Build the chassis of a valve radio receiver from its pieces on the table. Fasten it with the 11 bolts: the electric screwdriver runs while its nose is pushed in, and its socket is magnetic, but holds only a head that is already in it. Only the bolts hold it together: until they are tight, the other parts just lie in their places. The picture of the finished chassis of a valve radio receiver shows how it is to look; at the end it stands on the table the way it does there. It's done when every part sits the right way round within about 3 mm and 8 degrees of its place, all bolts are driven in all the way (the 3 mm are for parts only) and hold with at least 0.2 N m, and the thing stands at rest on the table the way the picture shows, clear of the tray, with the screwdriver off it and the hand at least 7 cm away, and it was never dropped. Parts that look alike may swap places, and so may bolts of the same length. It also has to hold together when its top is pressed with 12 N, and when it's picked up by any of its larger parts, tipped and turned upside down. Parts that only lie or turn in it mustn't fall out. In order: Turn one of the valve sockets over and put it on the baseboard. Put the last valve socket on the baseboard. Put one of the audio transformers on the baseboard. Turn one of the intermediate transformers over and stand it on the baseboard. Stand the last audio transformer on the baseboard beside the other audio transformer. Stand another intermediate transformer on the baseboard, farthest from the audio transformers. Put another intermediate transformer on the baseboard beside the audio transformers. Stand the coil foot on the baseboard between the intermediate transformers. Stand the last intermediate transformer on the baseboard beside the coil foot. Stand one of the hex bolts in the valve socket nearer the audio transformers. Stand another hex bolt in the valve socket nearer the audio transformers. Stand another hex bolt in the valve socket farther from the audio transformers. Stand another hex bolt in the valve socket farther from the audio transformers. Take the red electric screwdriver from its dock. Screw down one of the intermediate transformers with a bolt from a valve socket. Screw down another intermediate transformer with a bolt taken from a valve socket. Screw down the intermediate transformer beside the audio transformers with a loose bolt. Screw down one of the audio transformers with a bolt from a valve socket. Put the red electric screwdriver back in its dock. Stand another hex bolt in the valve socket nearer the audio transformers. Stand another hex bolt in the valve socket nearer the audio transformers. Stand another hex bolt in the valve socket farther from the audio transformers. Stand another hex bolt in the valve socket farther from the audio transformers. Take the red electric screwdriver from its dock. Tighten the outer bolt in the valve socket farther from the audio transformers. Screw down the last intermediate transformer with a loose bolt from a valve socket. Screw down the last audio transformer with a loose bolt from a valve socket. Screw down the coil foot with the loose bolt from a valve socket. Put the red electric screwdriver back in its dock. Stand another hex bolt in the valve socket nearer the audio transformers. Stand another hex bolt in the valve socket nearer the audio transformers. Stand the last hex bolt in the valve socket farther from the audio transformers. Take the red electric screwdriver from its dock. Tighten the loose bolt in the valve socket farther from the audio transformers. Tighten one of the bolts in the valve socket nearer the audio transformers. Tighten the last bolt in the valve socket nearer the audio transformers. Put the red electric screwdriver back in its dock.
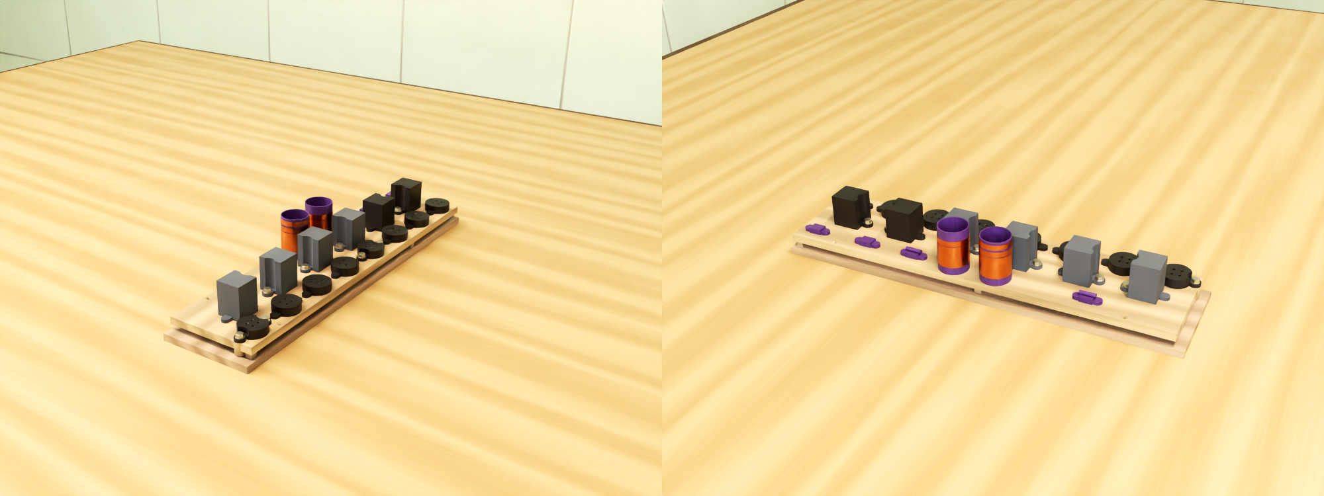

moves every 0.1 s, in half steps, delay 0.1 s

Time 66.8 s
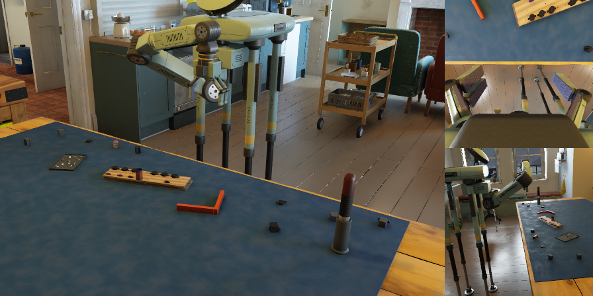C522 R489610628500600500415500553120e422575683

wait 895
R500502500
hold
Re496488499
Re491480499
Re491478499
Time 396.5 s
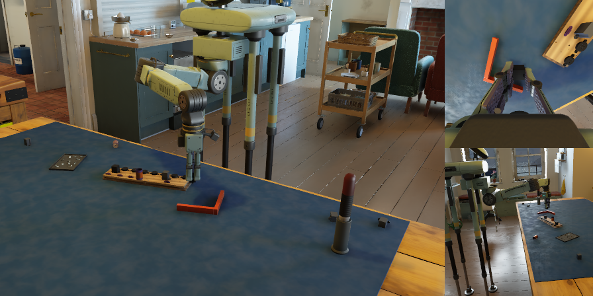C522 R477654576500600499475500597021e433589655

R414500560502454499500
R413500558502454499500
R414502554502456499500
R413502552502456499500
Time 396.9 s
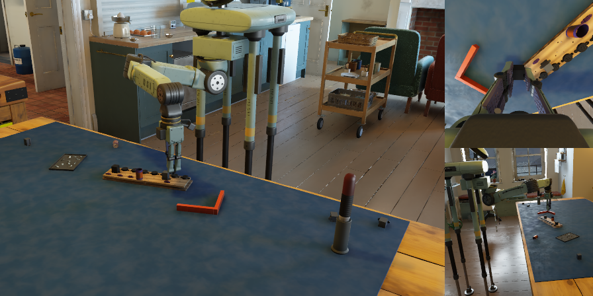C522 R459653588500600500445500583021e419589670

R413502552500456500500
R412498554501454502500
R416496553502456501500
R417496550502456499500
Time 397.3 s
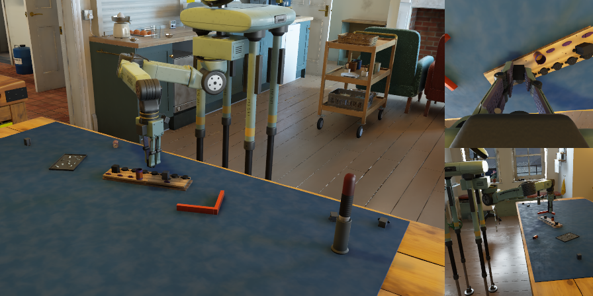C522 R440653600500600500420500560021e410591686

R422500551500458500500
R431508548500464500500
R447522537501472502500
R467536523502482501500
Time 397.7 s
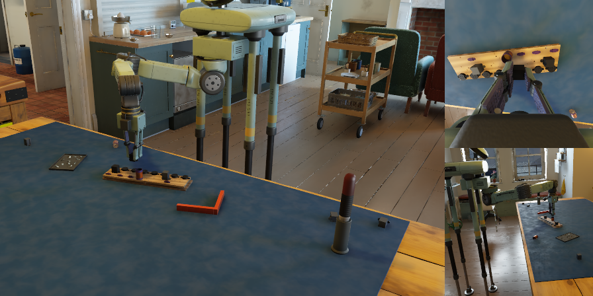C522 R423654611500600500405500533021e405594700

R484544509502490499500
R492544502
R498538501
R501532502
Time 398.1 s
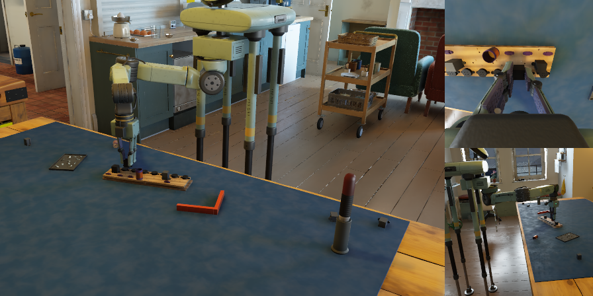C522 R418662614501600501403500524021e403599703

R502516501
hold
R500500500
hold
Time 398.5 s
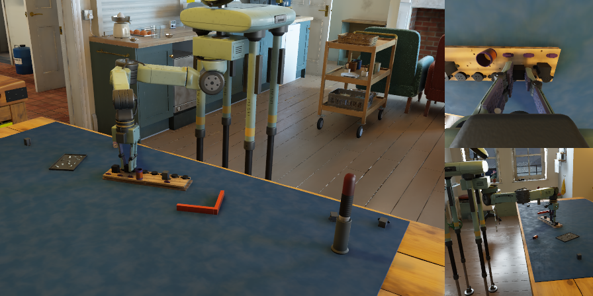C522 R418667614500600501403500524021e403601703

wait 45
R500502500498500501500
R499506498496500501500
R499508498
hold
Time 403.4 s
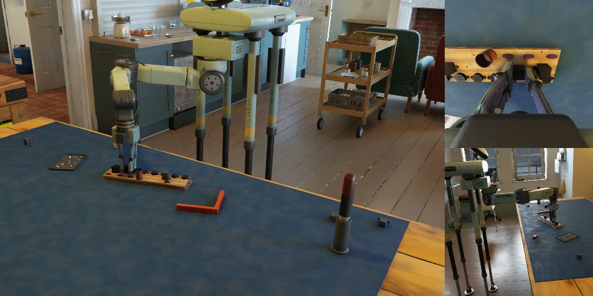C522 R418667614500600499403500524021e403601704

R500502500
R500502500
R498504501
hold
R498506501
hold
R499508498
hold
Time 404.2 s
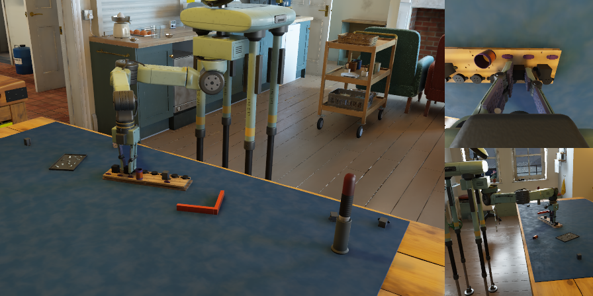C522 R418668614500600499403500524021e403602704

hold
hold
hold
hold
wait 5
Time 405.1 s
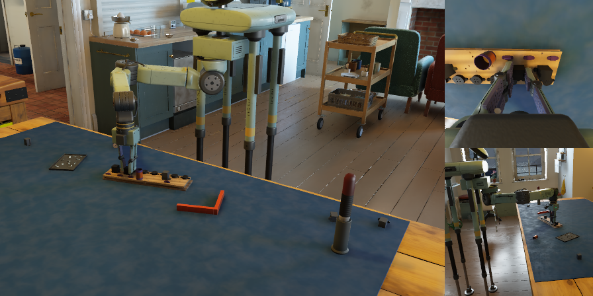C522 R418668614500600499403500524021e403602703

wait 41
R500502500
R500500500500500500514
R500498500500500500506
hold
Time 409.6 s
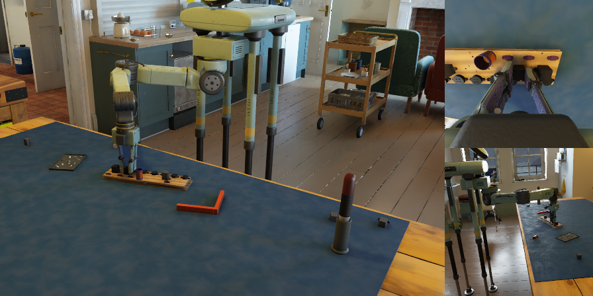C522 R418668614500600499403500524025e403602703

hold
R500498500
R500488500
R500476500
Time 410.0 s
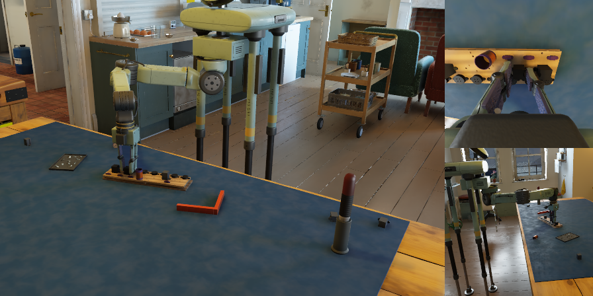C522 R418668614500600499403500524027e403601703

R500470500
R501474502
R501484502
hold
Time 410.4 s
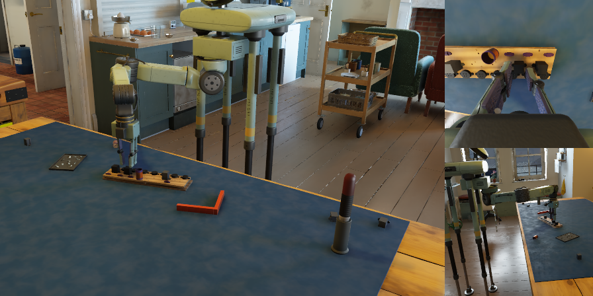C522 R418662614500600499403500524027e403599704

hold
hold
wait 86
R500492500
R500476500
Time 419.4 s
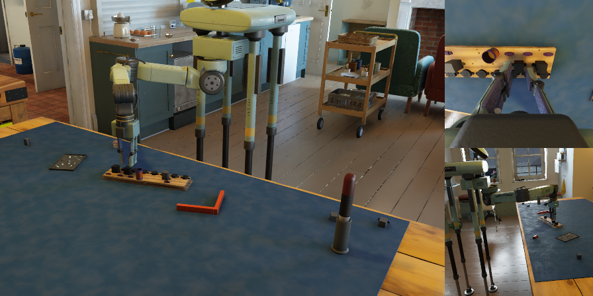C522 R418662614500600499403500524027e403598704

R509460495498500501508
R529452487496500501500
R556460477492498500500
R578482468488498502500
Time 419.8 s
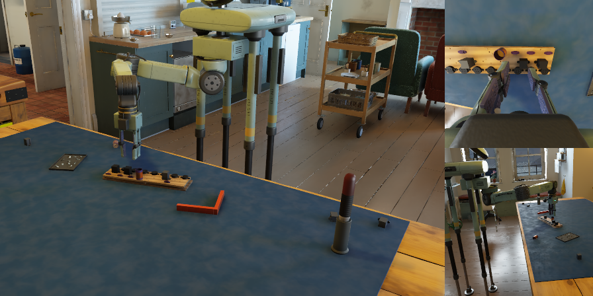C522 R422653612499600497403500524035e404595703

R591498464486498502500
R597502462486498502500
R598500466485498500500
R599500470485498500500
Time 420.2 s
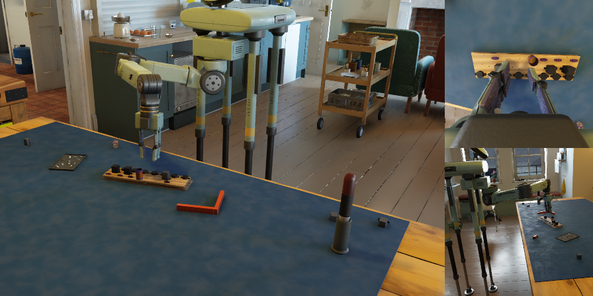C522 R445652603498599485403501522035e407593694

R599500470485498500500
R598500466486498502500
R598498464486498502500
R602498463484496501500
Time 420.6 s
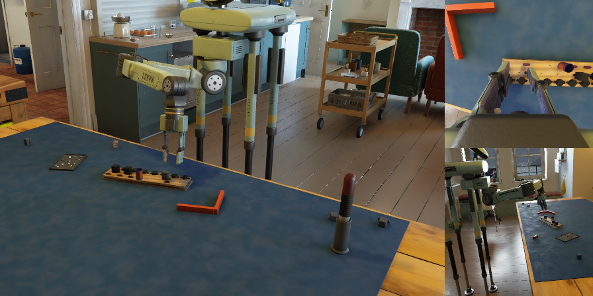C522 R464652597496597476402502521035e410591685

R598500466485498500500
R600500465486498502500
R600500463486498502500
R598500466484498501500
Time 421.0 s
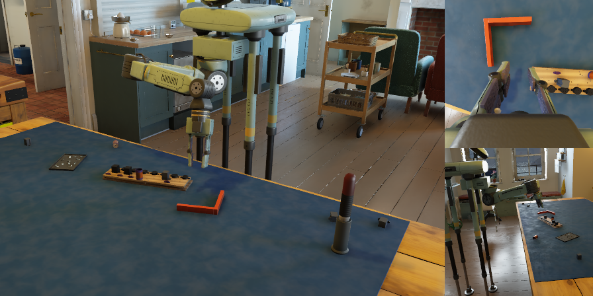C522 R486652589495594466402502519035e419589671

R593502468484498501500
R594504467486496502500
R594502465486498502500
R597498462486498502500
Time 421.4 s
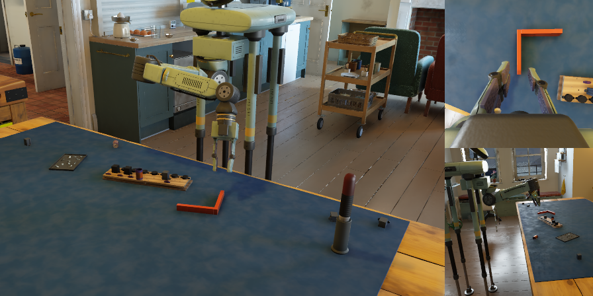C522 R507653582495590456402502517035e431588657

R597498460484498503500
R593500463484498503500
R592500466486498502500
R593496468486498502500
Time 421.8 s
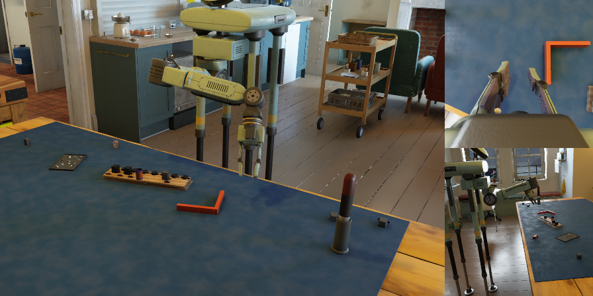C522 R528652573493584446401502516035e448588644

R595496469484498503500
R597498468484498503500e586516467
R598500466486496502500
R596502464486498502500
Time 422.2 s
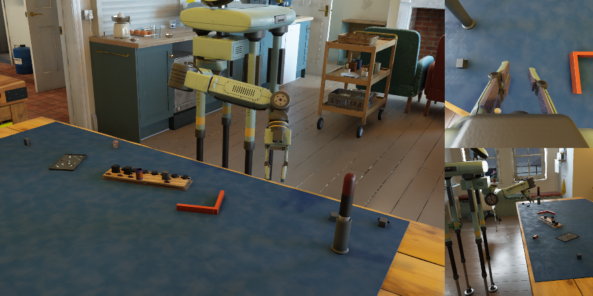C522 R552652565492577437401502514035e472591635

R597500462484498503500
R597502462484498503500
R598500464484498503500
R598498464484498503500
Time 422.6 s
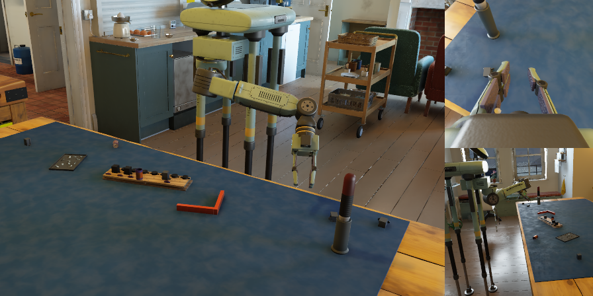C522 R570652558491571430401501513035e489594632

R590498466486498502500
R580502469486498502500
R559516476490498503500
R537532484494498502500
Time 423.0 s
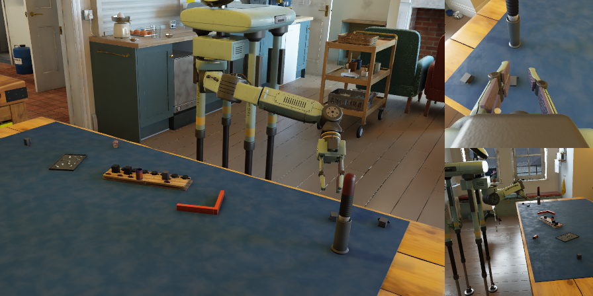C522 R589652551491563423401500512035e511599633

R516544491
R503550495
R498546499
R498540501
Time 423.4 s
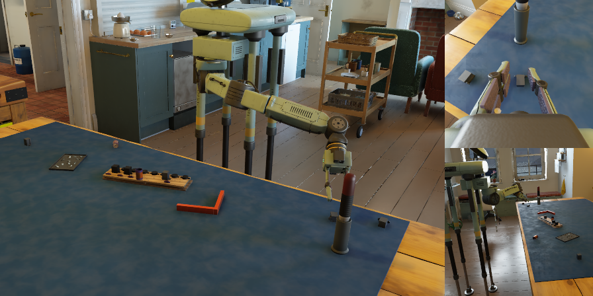C522 R593662550490562422401500512035e518605635

R499524502
R499512502
hold
hold
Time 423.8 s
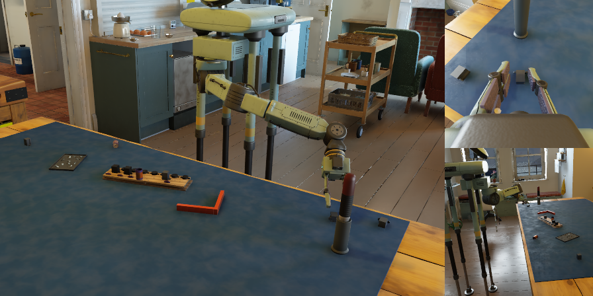C522 R593666550491562422401500512035e518608635

hold
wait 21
R498506499498500501500
R495514497
R494520500
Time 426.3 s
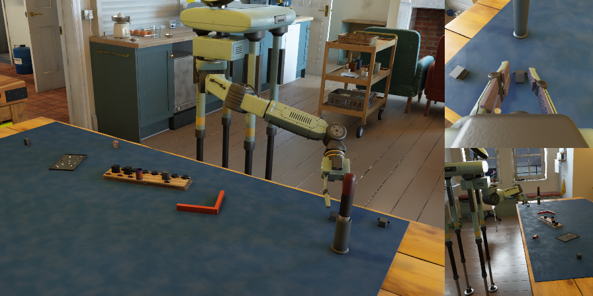C522 R592668550491561421401500512035e518608634

R496522501
R500522500
R500520500
R500514500
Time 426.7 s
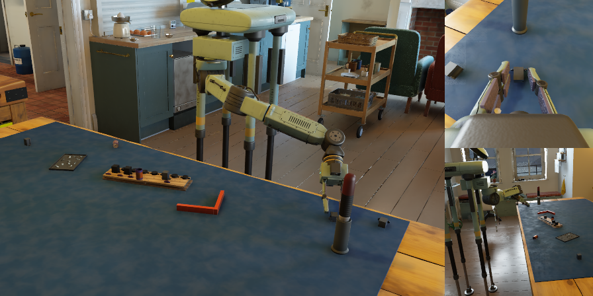C522 R592672550491561421401500512035e518610634

hold
hold
R500502500500500500477
hold
hold
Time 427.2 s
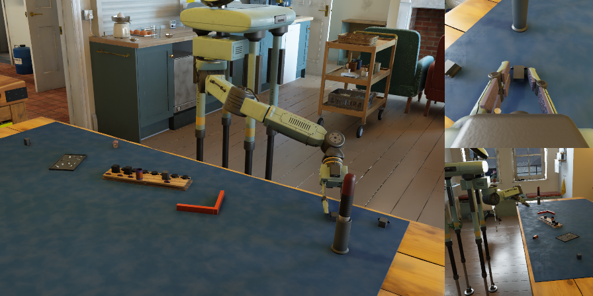C522 R592673550491561421401500511033e518611634

hold
hold
hold
hold
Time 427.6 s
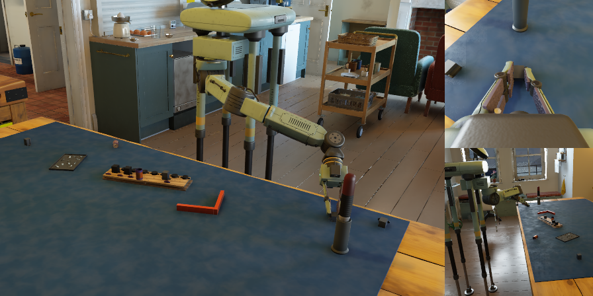C522 R592673550491561421401500511020e518611634

R500500500500500500490
hold
hold
hold
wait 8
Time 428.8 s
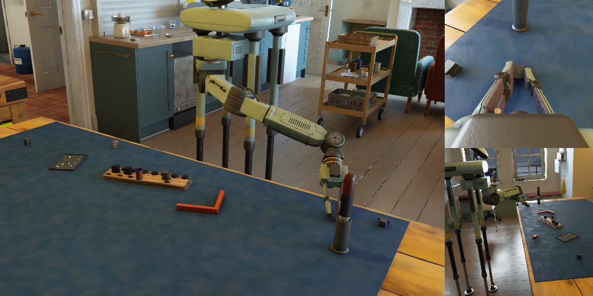C522 R592673550491561421401500511019e518611634

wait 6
R500494500
R500478500
R496458501
R489436505504500499500
R471432513510500499500
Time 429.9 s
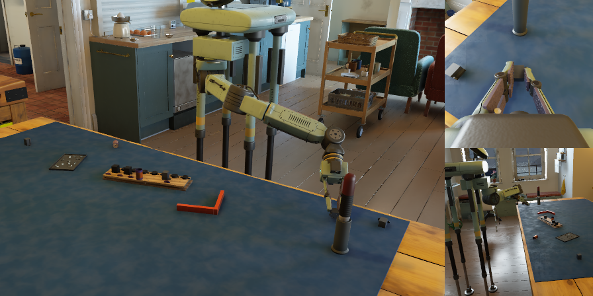C522 R592668550491561421401500511019e517608634

R437450526522500495500e420460485
R412478533531502493500
R399494531536502493500
R402502530536502493500
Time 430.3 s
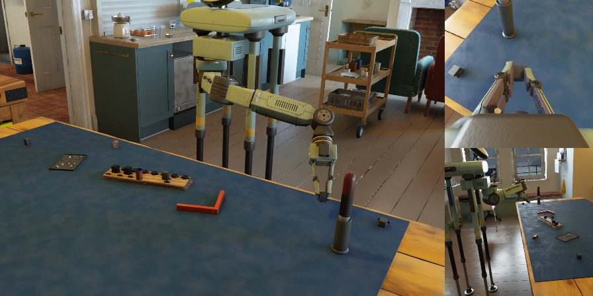C522 R579657555493572430401502512019e501599632

R401502530536502493500
R399502533536502493500
R400500535536502493500
R404500534536502493500
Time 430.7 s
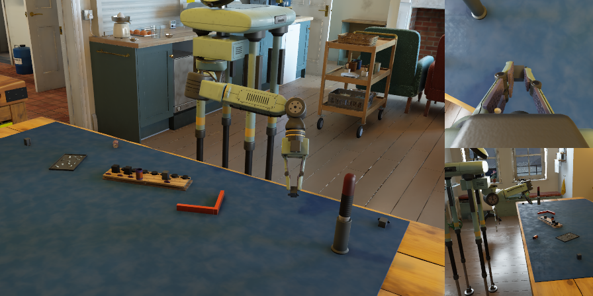C522 R558657562497587451401504513019e479597632

R400502535536504495500
R399502533536504495500e428516518
R403502532536502493500
R402502534538502493500
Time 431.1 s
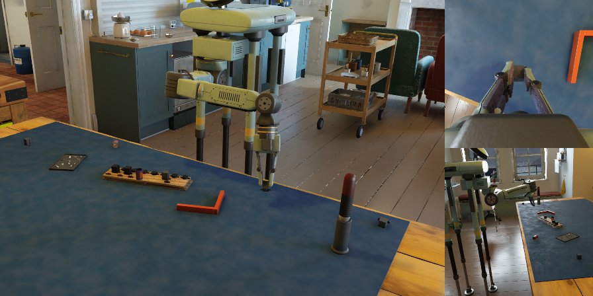C522 R537657570501597474401505516019e461598636

R404504536536502495500
R404502536536502495500
R403500538536502495500
R401496539536502495500
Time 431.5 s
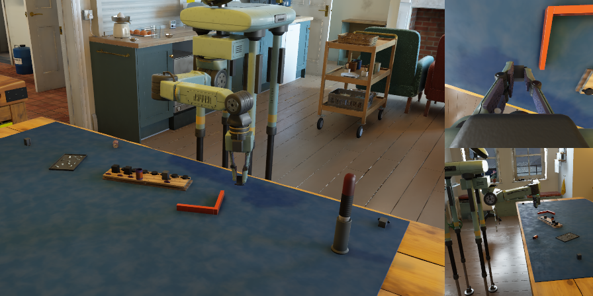C522 R516657577505600500402505519019e449601641

R403496538536502495500
R405498537536502495500
R401502539536502495500e475484520
R399502539536502495500e481466518
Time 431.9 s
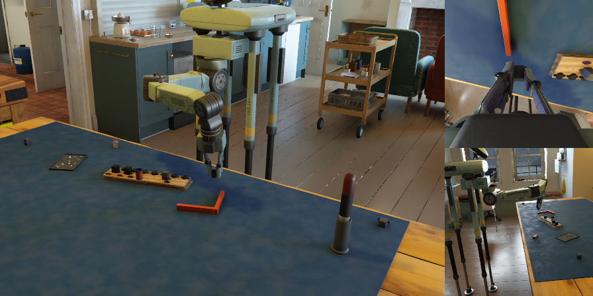C522 R495656585509596525402504521019e440603646

R401500539537502497500e490468514
R407502537534502496500e498472507
R420506531529502498500
R434512522523502499500e498508501
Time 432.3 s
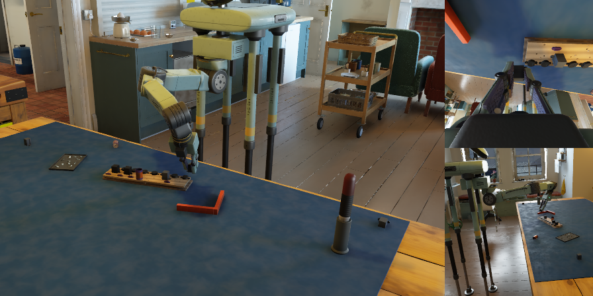C522 R474657594513586549403502523019e437597649

R464530513513500500500
R487540506506500500500
R496538501
R498530499
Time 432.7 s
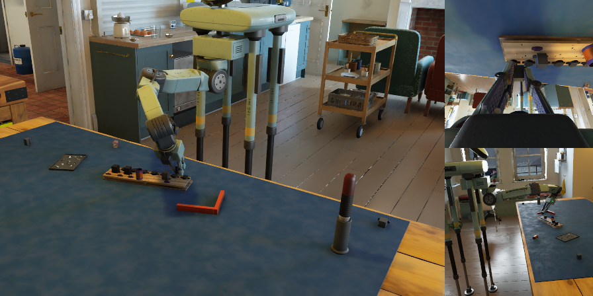C522 R465662597515580559403500524019e437600649

hold
R502504499
hold
hold
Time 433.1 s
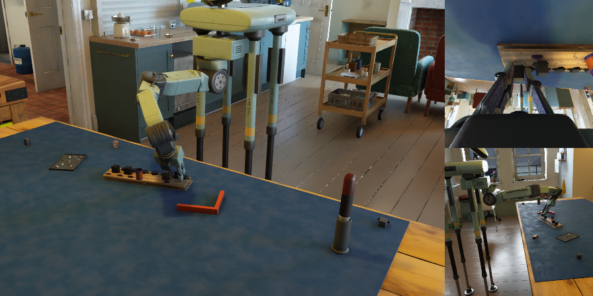C522 R465666597515580559403500525019e437602648

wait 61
R500502500
R500506500
R500510500
R500508500
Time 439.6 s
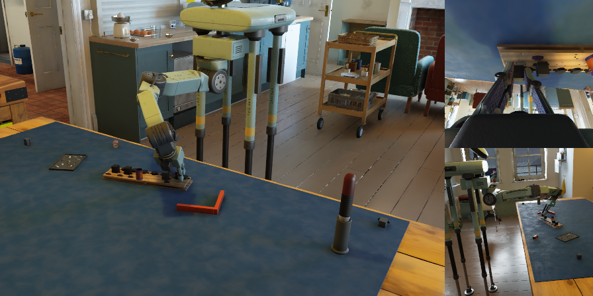C522 R465667597515580559403500525019e437603648

R500506500
hold
R499502498
R499502498
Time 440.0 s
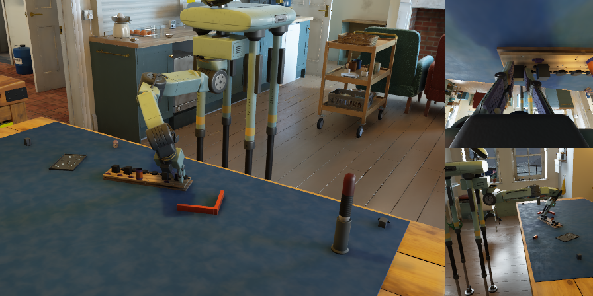C522 R465668597515580559403500525019e437603648

R500504500
hold
R500502500
R500502500
R500502500
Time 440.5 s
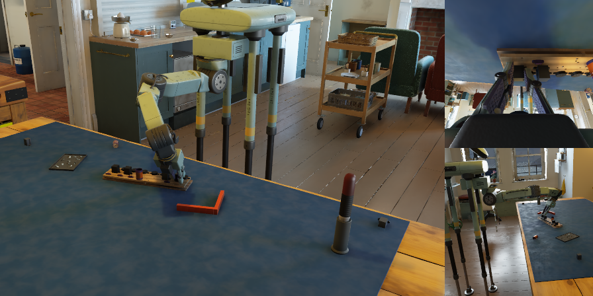C522 R465669597515580559403500525019e437604648

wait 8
R500502500500500500515
R500502500500500500507
hold
hold
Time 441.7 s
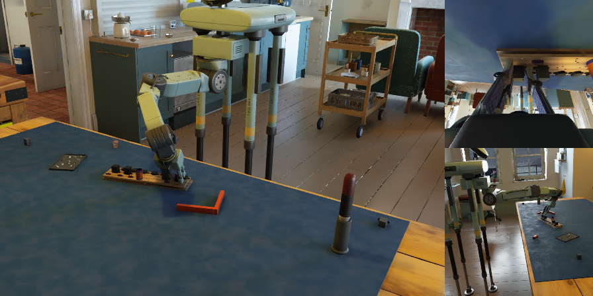C522 R464669597515579559403500525026e437604648

R500498500
R500486500
R501474502
R501470502
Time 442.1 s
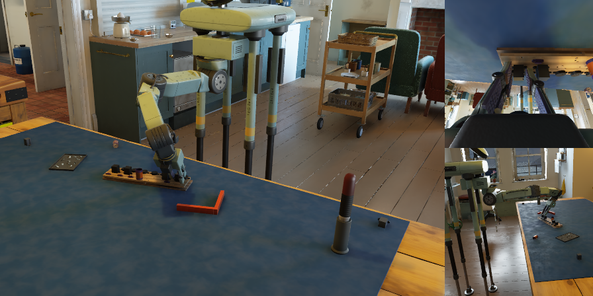C522 R465668597515580559403500525027e437603648

R500474500
R498486501
hold
R500500500
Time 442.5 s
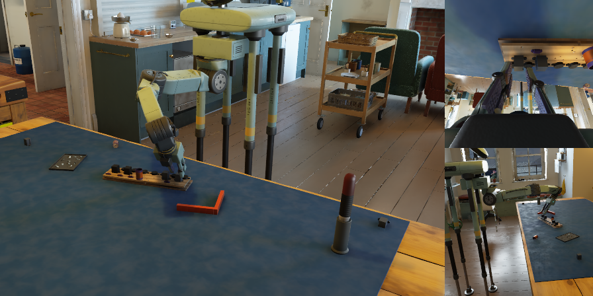C522 R465662597515580559403500525027e437601649

hold
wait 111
R500494500
R500484500
R499478498
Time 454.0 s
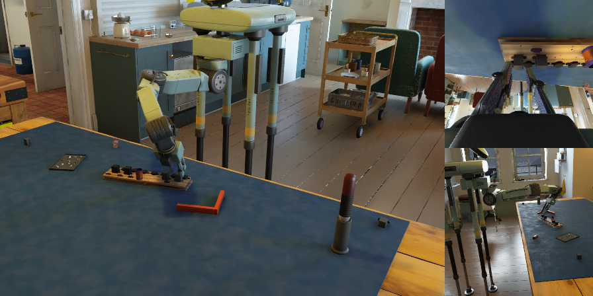C522 R465661597515580559403500525027e437601649

R499478498
R500484500
hold
hold
